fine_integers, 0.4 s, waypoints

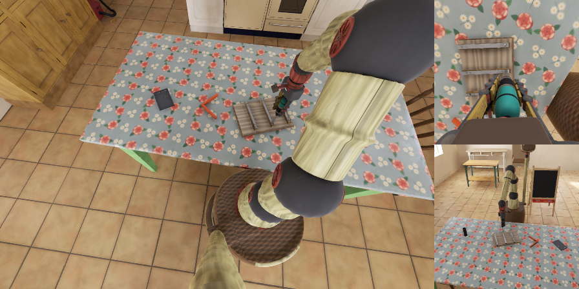R 407 -283 926, 0 0 -100, -100 9 0, 34. Base. Camera 31 170 1623, 38 -13 -91, -31 -95 0
40651,-28269,92645,21149,-23202,24,3382,0,0,0

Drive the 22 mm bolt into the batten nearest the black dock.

40542,-28165,92271,21143,-23217,-56,0,-5,-11,0
